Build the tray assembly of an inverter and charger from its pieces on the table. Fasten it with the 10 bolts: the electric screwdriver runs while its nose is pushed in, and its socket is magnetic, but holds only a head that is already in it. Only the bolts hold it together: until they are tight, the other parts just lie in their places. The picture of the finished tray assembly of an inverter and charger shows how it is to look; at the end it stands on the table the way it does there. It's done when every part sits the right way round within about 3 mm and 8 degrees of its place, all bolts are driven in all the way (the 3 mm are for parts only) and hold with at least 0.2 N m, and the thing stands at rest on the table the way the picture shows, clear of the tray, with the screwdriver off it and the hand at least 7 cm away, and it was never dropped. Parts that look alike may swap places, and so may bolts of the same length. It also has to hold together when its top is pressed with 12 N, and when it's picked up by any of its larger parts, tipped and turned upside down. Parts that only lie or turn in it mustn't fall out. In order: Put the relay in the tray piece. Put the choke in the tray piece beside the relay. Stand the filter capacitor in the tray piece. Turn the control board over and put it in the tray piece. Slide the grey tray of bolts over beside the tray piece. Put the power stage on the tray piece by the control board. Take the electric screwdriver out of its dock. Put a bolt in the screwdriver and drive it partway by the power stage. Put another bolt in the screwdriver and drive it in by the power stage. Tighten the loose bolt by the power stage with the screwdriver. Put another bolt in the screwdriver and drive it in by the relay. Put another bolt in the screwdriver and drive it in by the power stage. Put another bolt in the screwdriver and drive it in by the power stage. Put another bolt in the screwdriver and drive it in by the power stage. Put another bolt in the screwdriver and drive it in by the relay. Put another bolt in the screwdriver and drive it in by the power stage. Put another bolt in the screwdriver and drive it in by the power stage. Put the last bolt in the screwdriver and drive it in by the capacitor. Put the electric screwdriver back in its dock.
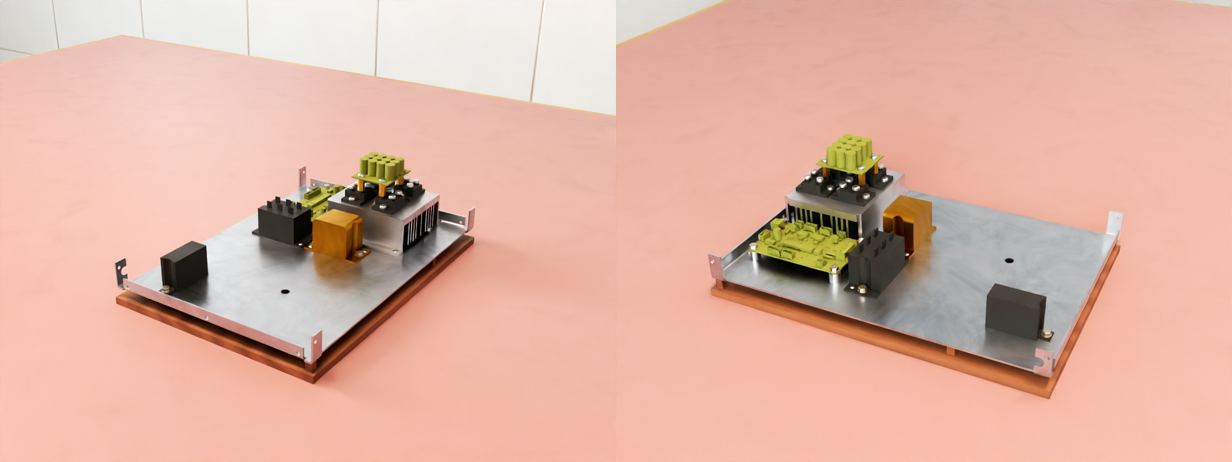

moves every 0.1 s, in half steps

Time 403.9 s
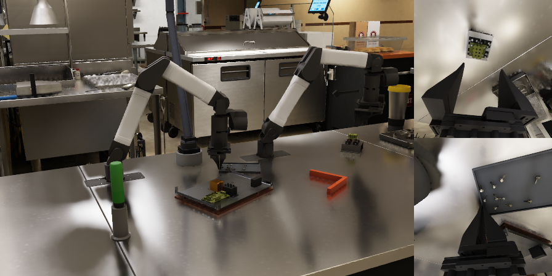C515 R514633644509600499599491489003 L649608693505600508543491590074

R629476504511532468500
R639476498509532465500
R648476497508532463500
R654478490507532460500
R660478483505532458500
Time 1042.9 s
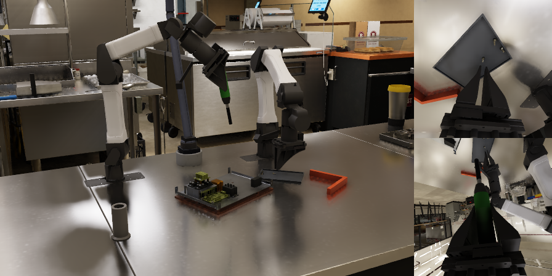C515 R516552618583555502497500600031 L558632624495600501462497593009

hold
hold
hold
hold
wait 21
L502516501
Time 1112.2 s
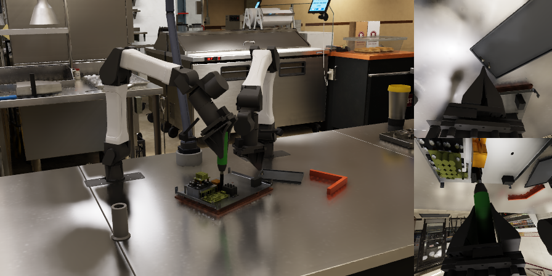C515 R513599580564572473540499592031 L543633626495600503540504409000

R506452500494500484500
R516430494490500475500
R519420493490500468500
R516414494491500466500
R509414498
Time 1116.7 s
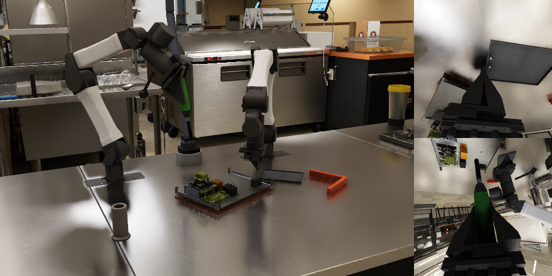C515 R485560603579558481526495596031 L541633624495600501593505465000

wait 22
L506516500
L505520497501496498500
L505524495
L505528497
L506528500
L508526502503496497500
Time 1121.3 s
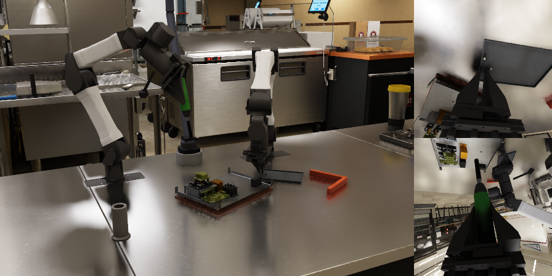C515 R485560603580558481526495596031 L544634623495600502594506465014

L500462494506502493500
L497458481504500495500
L495458472499500496506
L496470476
L499482489
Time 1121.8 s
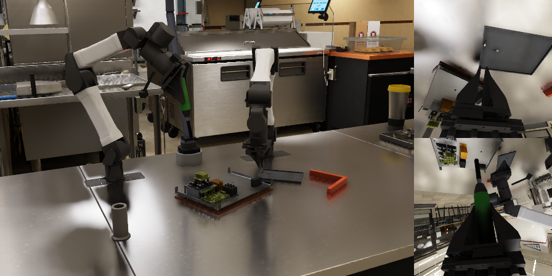C515 R485560603580558481526495596031 L543627618495600500594505465010

hold
L503496503
hold
hold
hold
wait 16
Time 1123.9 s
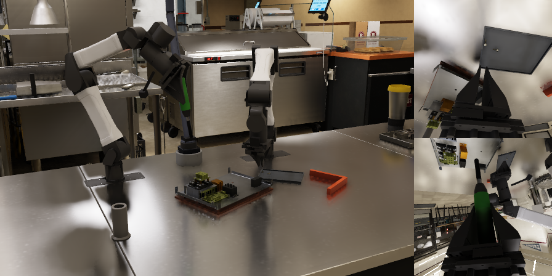C515 R485560603580558481526495596031 L543627619495600502593505465010

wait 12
L506496502501510496500
L514494508501530496500
L521492516499558498500
L525490521498588499500
L528490528497616503500
L525490532496640505500
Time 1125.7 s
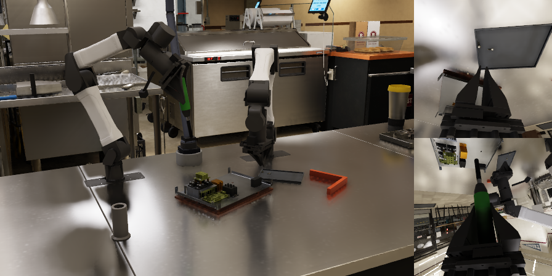C515 R485560603580557481526495596031 L545627620495600502580505441010

L521492531496654507503
L511496528496662507500
L503500519492658506496
L493506504488646507500
L490514497486624507500
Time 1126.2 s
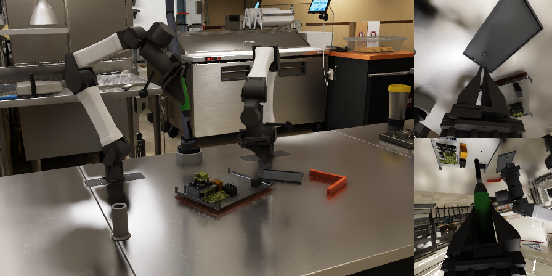C515 R485560603580557481526495596031 L547626624494600502511502401007

L493524494488594505500
L497534495492566506500
L500544500499542504500
L501542502501526504500
L498534501501516504500
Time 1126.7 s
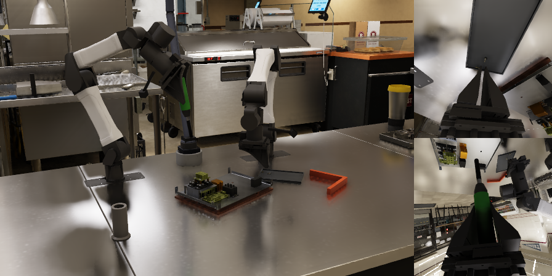C515 R485560603580557481526495596031 L549631626495600504473502404007

L496526499501510504500
L497518497501506504500
hold
hold
hold
hold
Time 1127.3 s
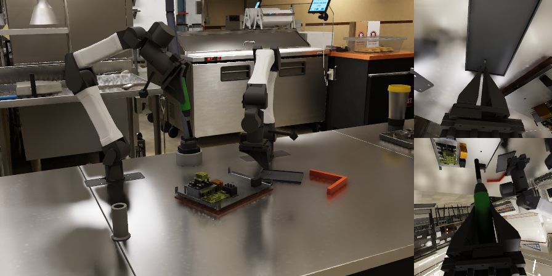C515 R485560603580557481526495596031 L549633626495600503470502405007

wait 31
L496514499
L495520495501502504500
L498524493
L498528493
L499528498
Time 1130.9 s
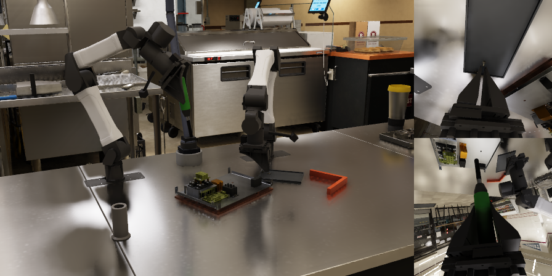C515 R485560603580557481526495596031 L549634625495600503470502405007

L498526499
L498522499503502503500
L497518497
L495516495
L494514492
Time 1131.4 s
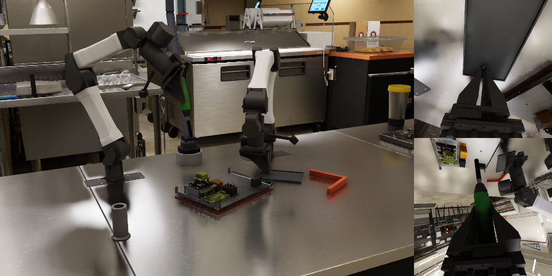C515 R485560603580557481526495596031 L549636625495600504470503405007

L492512490
hold
L491512487
hold
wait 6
L493512488499502504493
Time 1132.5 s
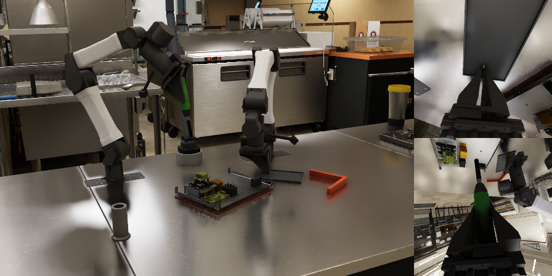C515 R485559603580557481526495596031 L549636625495600505470503405006

hold
hold
hold
hold
hold
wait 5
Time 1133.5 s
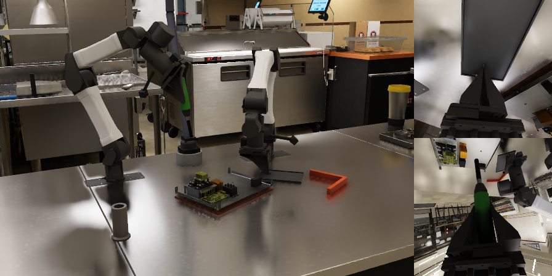C515 R485559603580557481526495596031 L549636624495600504469502405001

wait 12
L493510496
L495500496499502504500
L494486498
L494480498
L496474499
L496468499
L496464499497500503500
L494462500498494506500
L492464506502486509500
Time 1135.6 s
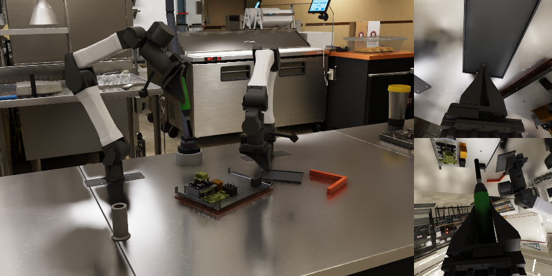C515 R485559603580557481526495596031 L549634624495600504469503405001

L487472517509474511500
L482482528519460513500
L477490539528442518500
L473492545536428520500
L468496549546414523500
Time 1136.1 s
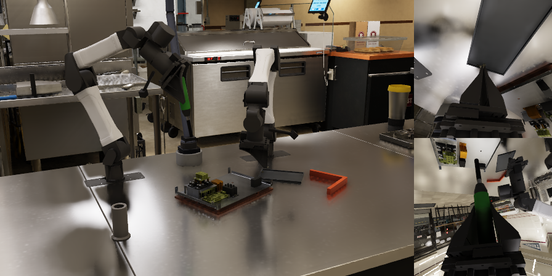C515 R485559603580557481526495596031 L547631627488599510487509401001

R502462509 L461492552549404524500
R518454501495498480500 L453486551554400523500
R536446495489498478500 L447482552556398522500
R560438502488494476500 L439476550561398521500
R584432510488490476500 L435470549563396521500
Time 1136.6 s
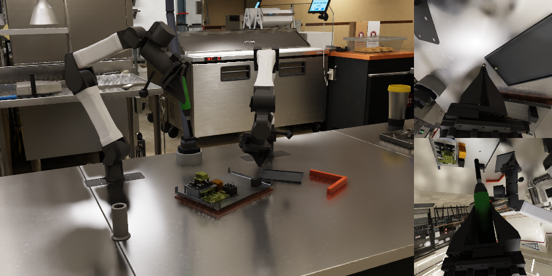C515 R485559604580557482525496597031 L542631635468592525535535413001

R616428521488484474500 L431462541565398520500
R638428535488480474500 L428456534568398518500
R650430549488478474500 L427450526572402517500
R654436558488476474500 L427444517574404516500
R647442563491478473500 L430442512578406517500
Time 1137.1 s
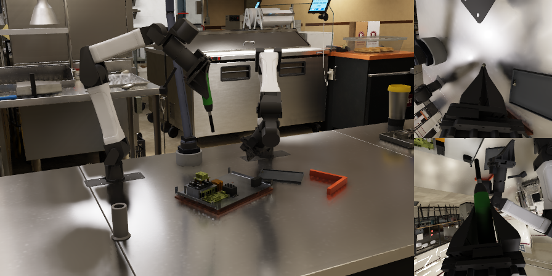C515 R505557612582557492511498599031 L533627641446578531566563459001

R638448564493480473500 L433442509583408516500
R620456564497484474500 L440440500586408517500
R600466560498490477500 L444440493588410518500
R574484547499494481500 L450440486590412518500
R549498532500498485500 L453438481594416521500
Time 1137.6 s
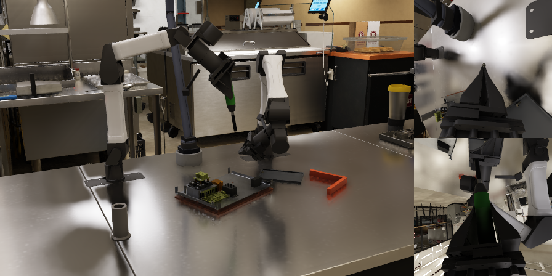C515 R522560624582557502498499600031 L525619640425561527566572521001

R535492516 L460440471595418524500
R527484507 L469440461596420526500
R522482504 L480442451596422528500
L490444444596424528500
L500450438597426531500
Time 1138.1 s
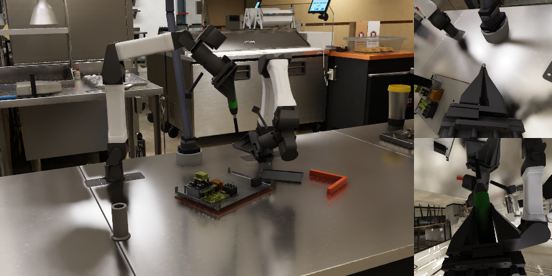C515 R524563626582558502497500600031 L521611634410541514537555574001

R520468503503504482500 L510456434596430534500
L520462435596432536500
L528468435591436537500
L530472442582444535500
L528474450570452532500
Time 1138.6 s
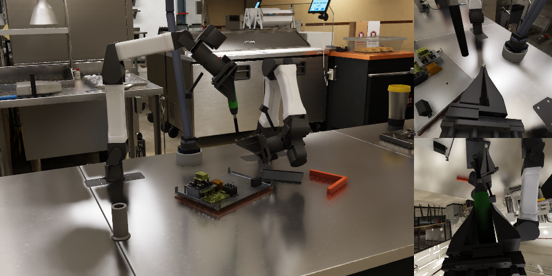C515 R524563626582558502498500600031 L524606625403523494498517599001

L518472464
L506468479532478519500
L499470487519488513500
L495474495510492509500
L497478497
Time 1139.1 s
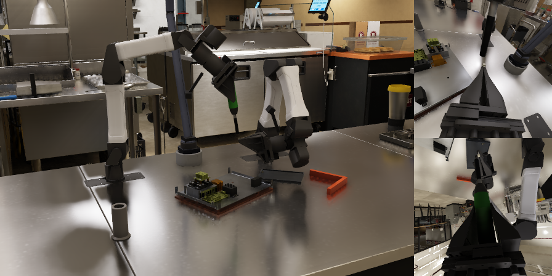C515 R524563626582558502498500600031 L526603621402517486486499599001

hold
L499490498503496503500
L501496496501496502500
L501498496499498502500
hold
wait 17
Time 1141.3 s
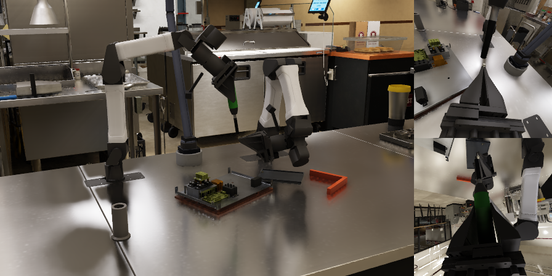C515 R524563626582558502498500600031 L526603620402517485485498599001

hold
hold
hold
hold
hold
R520468501
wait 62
R520468503
R522468504
R521470508
R520474510
R520476512
R518478509
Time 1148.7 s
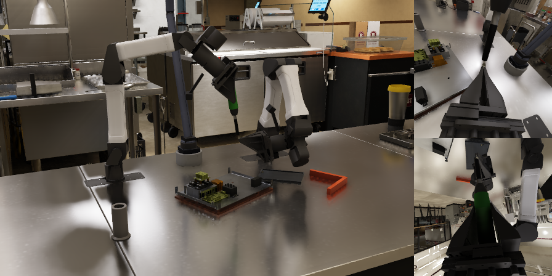C515 R524564628581558502497500600031 L526603620402517485485498599001

R517474507
R517468505
R518464503
R520462503502504478500
R520464501
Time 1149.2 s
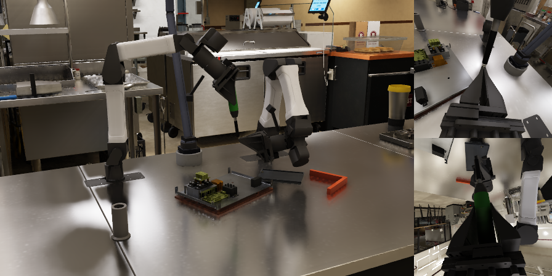C515 R525565628581558502497500600031 L526603620402517485485498599001

R520466501
R518470501
R516470500
R518472501
R518472501
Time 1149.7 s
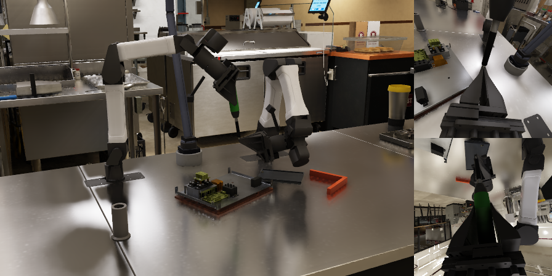C515 R525566628582557502498500600031 L526603620403517486485499599001

R519472499
R519474499
hold
hold
hold
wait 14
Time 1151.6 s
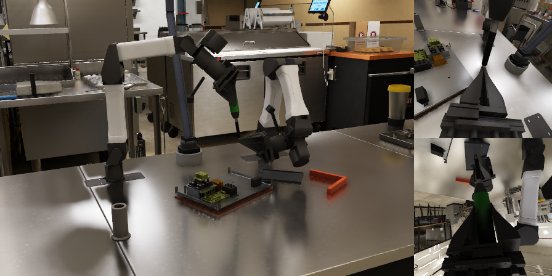C515 R525566628582557502498500600031 L526603620403518486486500599001

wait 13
R519470499502502484500
R511488499503502497500 L500484492499496504500
R500514500503500513500 L501472488495494505500
R502520501503500519500 L501470488
R510518501502500521500
R515514500 L502470486
R516512500502500517500 L502470486495494505500
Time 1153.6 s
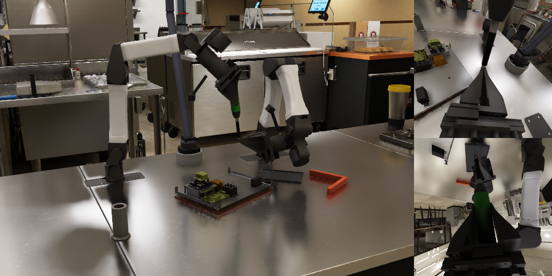C515 R526567628579561503498499600031 L526603620403518486486500599001

R510522501500500515500 L504466485496492507500
R502538501497500518500 L506456479495490511500
R496560499496500522500 L507446475496486514500
R494582500496500530500 L506438469497482518500
R492590498495500532500 L506434469
